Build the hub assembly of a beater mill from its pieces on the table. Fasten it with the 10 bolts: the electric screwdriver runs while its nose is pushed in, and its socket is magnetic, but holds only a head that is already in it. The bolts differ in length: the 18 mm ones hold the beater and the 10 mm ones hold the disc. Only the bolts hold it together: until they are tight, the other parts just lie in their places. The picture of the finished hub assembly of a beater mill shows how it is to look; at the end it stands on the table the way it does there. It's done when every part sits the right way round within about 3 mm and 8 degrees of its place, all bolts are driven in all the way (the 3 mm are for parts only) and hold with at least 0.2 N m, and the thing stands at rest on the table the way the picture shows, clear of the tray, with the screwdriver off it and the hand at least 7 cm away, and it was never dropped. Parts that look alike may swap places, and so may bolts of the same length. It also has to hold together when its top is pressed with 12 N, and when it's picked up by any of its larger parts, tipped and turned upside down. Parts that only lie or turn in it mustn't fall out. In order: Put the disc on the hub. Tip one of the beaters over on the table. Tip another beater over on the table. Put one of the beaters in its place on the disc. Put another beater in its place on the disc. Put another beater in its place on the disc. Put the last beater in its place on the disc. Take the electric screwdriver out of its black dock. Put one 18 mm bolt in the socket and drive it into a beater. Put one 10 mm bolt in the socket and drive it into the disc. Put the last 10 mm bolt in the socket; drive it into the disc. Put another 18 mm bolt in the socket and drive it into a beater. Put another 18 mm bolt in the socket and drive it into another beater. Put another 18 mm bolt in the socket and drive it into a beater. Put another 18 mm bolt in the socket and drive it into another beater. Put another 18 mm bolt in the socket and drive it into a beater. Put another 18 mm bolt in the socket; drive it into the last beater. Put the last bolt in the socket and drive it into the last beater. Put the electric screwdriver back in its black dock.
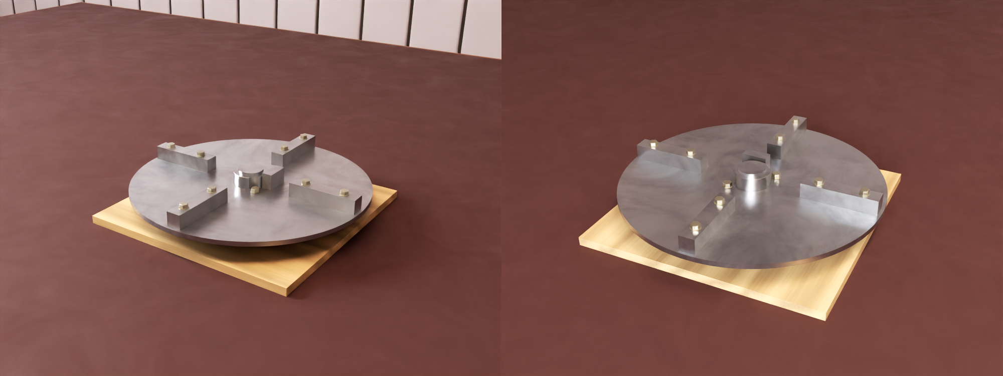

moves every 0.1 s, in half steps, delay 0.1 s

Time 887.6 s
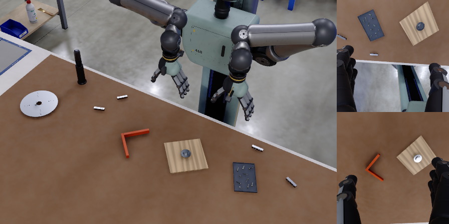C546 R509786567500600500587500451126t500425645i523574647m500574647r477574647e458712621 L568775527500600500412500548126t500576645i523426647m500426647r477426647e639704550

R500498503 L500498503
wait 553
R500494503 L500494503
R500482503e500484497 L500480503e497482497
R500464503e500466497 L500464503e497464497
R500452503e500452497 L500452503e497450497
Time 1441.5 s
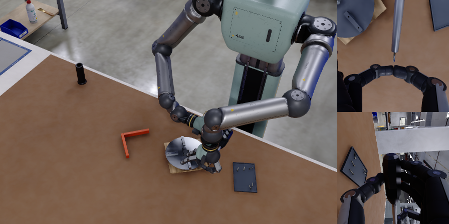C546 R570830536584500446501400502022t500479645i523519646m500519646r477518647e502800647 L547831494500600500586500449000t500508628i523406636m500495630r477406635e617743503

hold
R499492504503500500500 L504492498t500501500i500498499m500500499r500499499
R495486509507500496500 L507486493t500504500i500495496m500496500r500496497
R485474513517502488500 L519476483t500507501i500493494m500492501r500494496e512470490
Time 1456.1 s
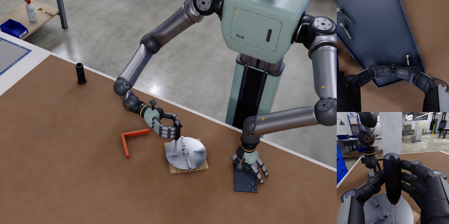C546 R516816534581503442442497418023t500479645i523520646m500520646r477519647e488789641 L593863517504600498417504556000t500510628i523408637m500493629r477408637e645746496

Lt500498500m500502500r500506504
Li500505503r500506504
hold
Lt500498499m500502499
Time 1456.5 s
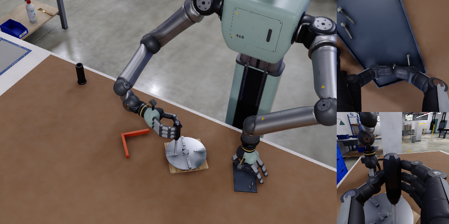C546 R517816534581503442442497418023t500479645i523520646m500520646r477519647e488789641 L593863517504600497417505556000t500509628i523410639m500494629r477410639e644746496

Li500505503
Lr500504502
Li500505503
hold
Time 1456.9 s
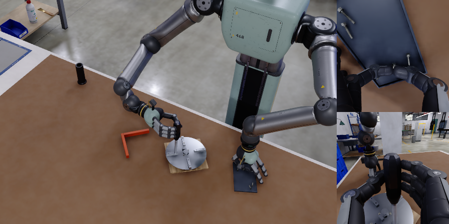C546 R517816534581503442442497418023t500479645i523520646m500520646r477519647e488789641 L593863517505600497417505556000t500509628i523410639m500494629r477411639e644746496

Lr500505503e523524502
hold
hold
Lt500498500
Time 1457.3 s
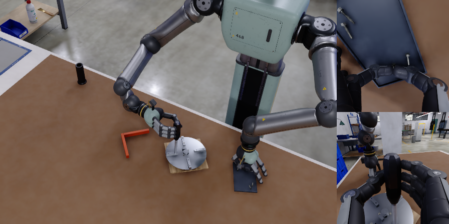C546 R517815534581503442442497419023t500479645i523520646m500520646r477519647e488790641 L593863517504600497417505556000t500509628i523411639m500494629r477412640e646748496

L501498501m500503499
L501494501
L501488501i500504502
L501484501
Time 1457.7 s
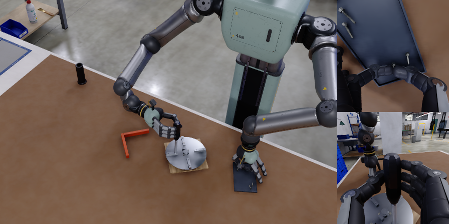C546 R516816534581503442442497418023t500479645i523520646m500520646r477519647e488790641 L593861517504600498417505556000t500508628i523414641m500494630r477415641e647748496

L503484500t500498499m500504498
L501484499
L500488500
L500494503
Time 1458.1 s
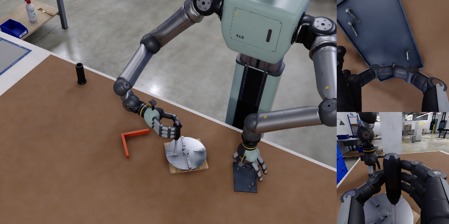C546 R516815534581503442442497418023t500479645i523520646m500520646r477519647e488790642 L593858517504600498417504556000t500508628i523416642m500494630r477415642e648746495

hold
hold
L500498500
hold
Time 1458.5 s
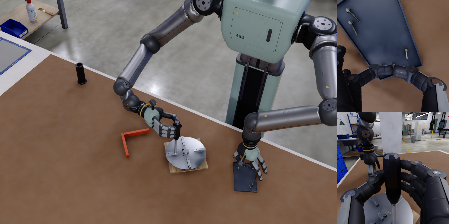C546 R516815534581503442442497418023t500479645i523520646m500520646r477519647e488790642 L593858518504600498417504556000t500508628i523416642m500494630r477415642e648746495

hold
hold
hold
hold
hold
Ri500483494
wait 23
Rt500526489
hold
hold
hold
hold
hold
hold
hold
hold
hold
hold
hold
Lm500504497
hold
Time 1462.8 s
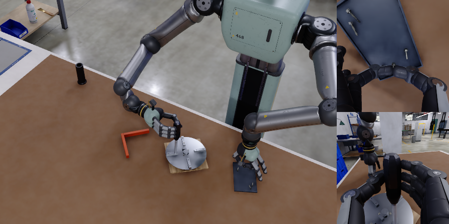C546 R516816534581503442442497418023t500479645i523520646m500520646r477519647e488790641 L593858518504600498417504556000t500508628i523416642m500494630r477415642e648746495

hold
L501498501
L501490499
L501480499
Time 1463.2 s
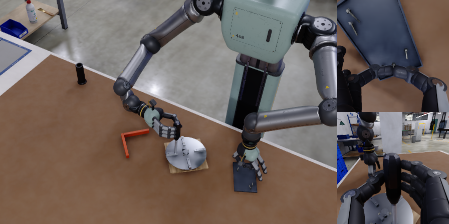C546 R516816534581503442442497418023t500479645i523520646m500520646r477519647e488790641 L593858518504600498417504556000t500508628i523416642m500494630r477415642e648745495

Ri500483493 L500468500
L501460501
L503452500500496500500
L500450494500488500500
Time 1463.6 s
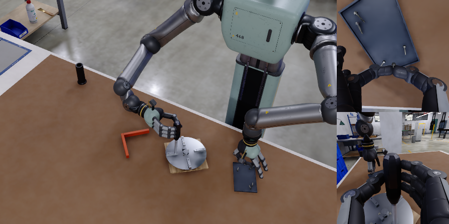C546 R516816534581503442442497418023t500479645i523520646m500519646r477519647e488790641 L593851517504600498417504555000t500508628i523416642m500494630r477415642e649741494

L494454480500474500500
L492464468500458500500
L491474458501442501500
L488480452501430501500e508490500
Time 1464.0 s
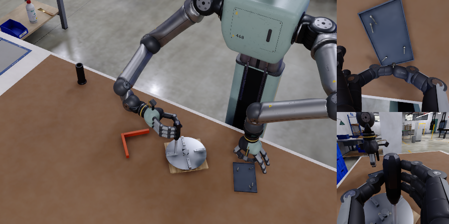C546 R516816534581503442442497418023t500479645i523520646m500519646r477519647e488790641 L592842512504600499406504534000t500508628i523416642m500494630r477415642e652737494

Re499498499 L488482449500424500500
L488484449499424501500
L489486448499422501500
L486484448499424501500
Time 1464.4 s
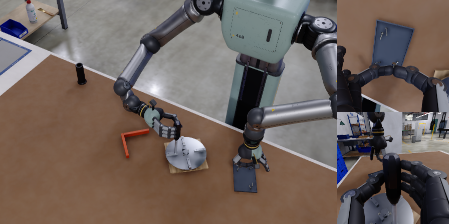C546 R517816534582503442442497418023t500479645i523520646m500519646r477519647e488789642 L590839503503600501401503485000t500508628i523416642m500494630r477415642e653737494

L488486449500424500500e490484499
Rt500526488 L489484451499424501500e487476499
Re501498496 L487482447499422501500
L488486449499424501500
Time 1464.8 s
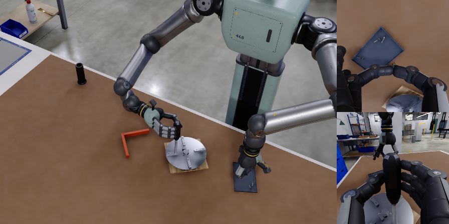C546 R516815534581503442442497418023t500479645i523520646m500519646r477519647e488788641 L586835489501600501431502428000t500508628i523416642m500494630r477415642e652734494

L489488451497424500500e486502500
L486484445497422500500e476482499
Re500500497 L485486447499424501500e469472501
L488484449499428501500e470478502
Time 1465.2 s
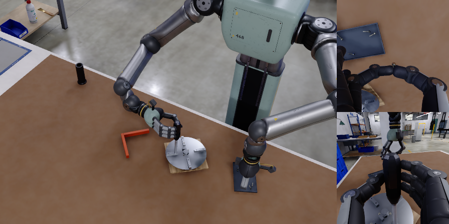C546 R517816534581503442442497418023t500479645i523520646m500519646r477519647e488790642 L584833479500600501475501403000t500508628i523416642m500494630r477415642e650733493

Re500494494 L490484452499432501500
L496490463500444500500e479502502
Re500512500 L498494476499460499500e480490500
R502508504 L495488485497478500500
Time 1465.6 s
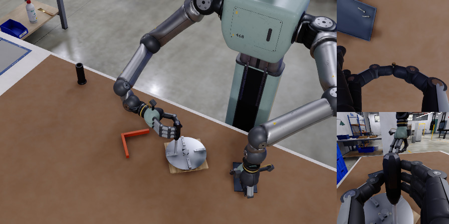C546 R517816534581503442442497418023t500479645i523520646m500519646r477519647e488788641 L582830470500600501523501403000t500508628i523416642m500494630r477415642e646731494

L501498499500492500500
R502506504
hold
L501500501500500500500
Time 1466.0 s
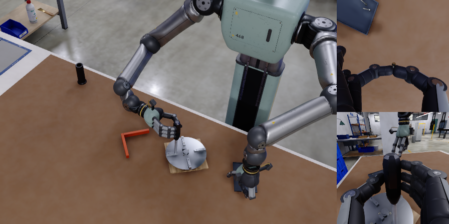C546 R516815534581503442442497418023t500479645i523520646m500519646r477519647e488789642 L581829468500600500533500406000t500508628i523416642m500494630r477415642e645729494

hold
hold
hold
hold
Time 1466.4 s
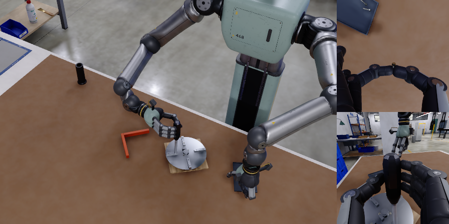C546 R516815534581503442442497418023t500479645i523520646m500519646r477519647e488789642 L581829468500600500534500406000t500508628i523416642m500494630r477415642e644729494

hold
L499498501500498500500
R503504503 L490498507500492500500
R503500503 L478498515500486500500
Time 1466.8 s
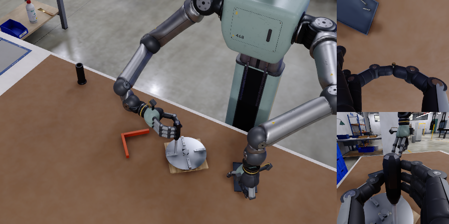C546 R516815534581503442442497418023t500479645i523520646m500519646r477519647e488789642 L581829468500600500535500406000t500508628i523416642m500494630r477415642e644729494

R502496504i500484494 L458498526500474500500t500498500e459502505
R502488504 L439498535500464500500e441494510
R504480504e499500504 L426498543500456500500
R510470504494500503500 L423500546500452500500
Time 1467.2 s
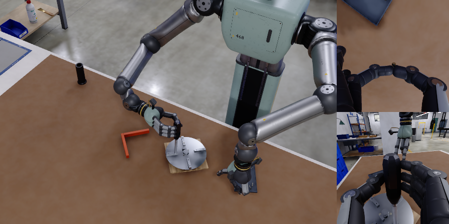C546 R517814534581504442442497418023t500479645i523520646m500519646r477519647e488791643 L572829472499600501551501414000t500508629i523416642m500494630r477415642e637729495

R526464508485500510500 L425502547500450500500t500498499e423508526
R546474516478500515500e515510528 L430510550500454500500
R563478518468498522500 L437504548499462501500t500498498m500503499e437510525
R575490522460498528500 L452504548499470501500
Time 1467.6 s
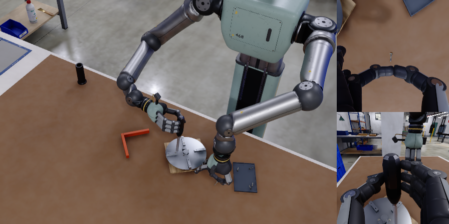C546 R521808535581504442443486419023t500479645i523520646m500519646r477519647e490790648 L555830482500600501578500437000t500508629i523416642m500495629r477415642e621731499

R493498499504500496500 L510498496500504500500
Lt500498499
hold
hold
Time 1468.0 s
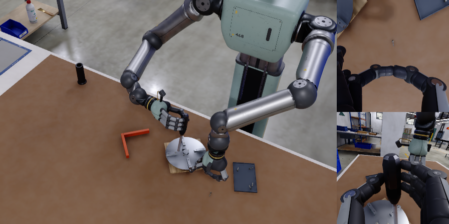C546 R524808536582503442444481420022t500479645i523519646m500519646r477519647e491790649 L553831484500600501581500441000t500508628i523416642m500495629r477415642e619731500

hold
hold
hold
hold
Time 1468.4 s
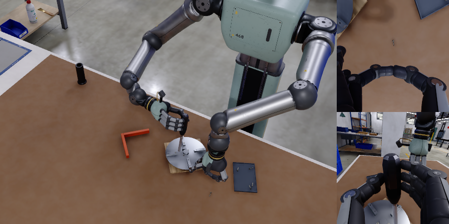C546 R524808536582503442444481420022t500479645i523519646m500519646r477519647e491790649 L553831484500600501581500441000t500508629i523416642m500495629r477415642e619731500

hold
hold
hold
hold
hold
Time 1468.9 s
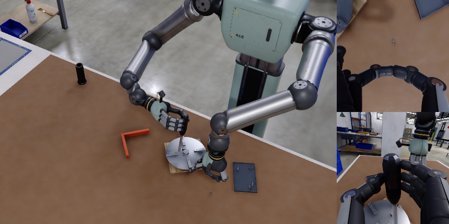C546 R524808536582503442444481420022t500479645i523519646m500519646r477519647e491790649 L553831484500600501581500441000t500508629i523416642m500495629r477415642e619731500

hold
hold
hold
hold
hold
hold
hold
hold
hold
R504498501
hold
hold
hold
hold
hold
hold
hold
hold
hold
hold
hold
hold
hold
hold
hold
hold
hold
hold
hold
hold
Rm500487496
Ri500485495
hold
hold
hold
hold
hold
hold
hold
hold
hold
hold
hold
hold
hold
hold
hold
hold
hold
hold
hold
hold
hold
hold
hold
hold
hold
hold
hold
hold
hold
hold
hold
hold
Rr500485494
hold
hold
hold
hold
hold
hold
hold
hold
hold
hold
hold
hold
hold
hold
hold
hold
hold
hold
hold
hold
hold
Rt500527488
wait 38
Rr500485495
hold
hold
hold
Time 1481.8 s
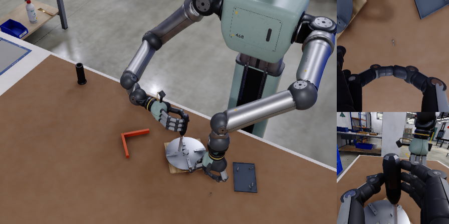C546 R524808536582503442444481420022t500479645i523520646m500519646r477519647e491790649 L553831484500600501581500441000t500508629i523416642m500495629r477415642e619731500

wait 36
L506498500
R507492501504500498500 L514498500
R513486498510500496500 L524498498
R521480498513502493500 L541498498
R524480498515502490500 L561500497
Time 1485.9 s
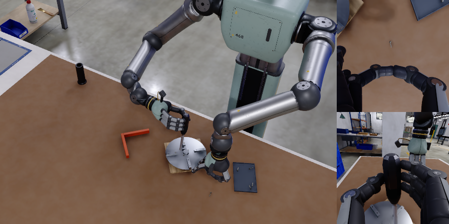C546 R526806536581504442443488419022t500479645i523520646m500519646r477519647e492791649 L557831483500600500581500441000t500508629i523416642m500495629r477415642e624731498

R520482500514500491500 L578498494
R513486501510500493500 L586498491
R506490503 L589498491
R503496503501500499500 L593496492500500500500
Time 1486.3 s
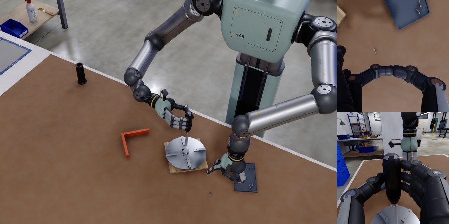C546 R528804536581504442442497419022t500479645i523520646m500519646r477519647e493792650 L575831482500600500581500441000t500508629i523416642m500495629r477415642e641730494

L593494492
L592496491
L593496492500500500500
L592498494
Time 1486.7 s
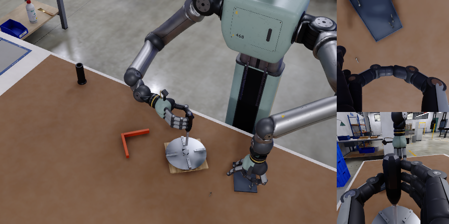C546 R528804536581504442442497419022t500479645i523520646m500519646r477519647e493792650 L595830480499600500581500441000t500508629i523416642m500495629r477415642e661729494

L590498492e577492510
L586498491
L578498491
L566500494
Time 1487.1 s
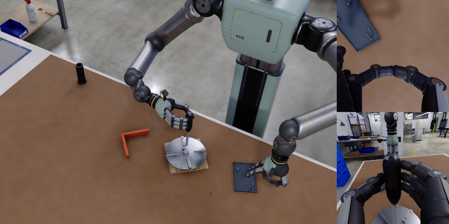C546 R528804536581504442442497418022t500479645i523520646m500519646r477519647e493793650 L613830478499600500581501441000t500508629i523416642m500495629r477415642e678728497

L548500499
L530498501
L513496501
hold
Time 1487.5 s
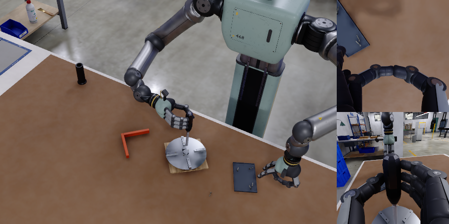C546 R528804536581504442442497419022t500479645i523520646m500519646r477519647e493793650 L620830478499600500581501441000t500508629i523416642m500495629r477415642e684728499

hold
hold
hold
hold
hold
hold
hold
hold
hold
hold
hold
hold
hold
hold
hold
hold
hold
hold
hold
hold
hold
hold
Ri500486495
hold
hold
hold
hold
hold
hold
hold
hold
hold
hold
hold
hold
Rr500484494
hold
hold
hold
hold
hold
hold
hold
hold
hold
hold
hold
hold
hold
hold
hold
hold
hold
hold
hold
hold
hold
Rm500486495
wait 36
Ri500486496
hold
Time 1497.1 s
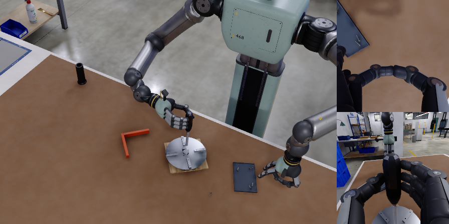C546 R528804536581504442442497418022t500479645i523520646m500519646r477519647e493793650 L620830478500600500581500441000t500508629i523416642m500495629r477415642e684728499

hold
hold
hold
hold
hold
hold
hold
hold
hold
hold
hold
hold
hold
hold
hold
hold
Ri500485495
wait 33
Rm500487496
hold
hold
hold
hold
Rr500485494
hold
hold
hold
